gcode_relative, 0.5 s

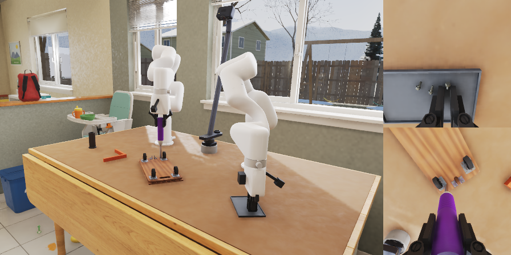R 325 -90 218, 2 0 -100, 42 -91 1, 31. L 475 536 28, 0 0 -100, 74 67 0, 8. Camera 1305 929 500, -76 -62 -21, -64 77 2

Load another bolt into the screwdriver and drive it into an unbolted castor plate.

T1 G91 G1 X0.1 Y0.4 Z-0.2 A0.0 B0.0 C0.0 S0.0
T2 G91 G1 X0.0 Y0.0 Z0.0 A0.0 B0.0 C0.0 S3.4
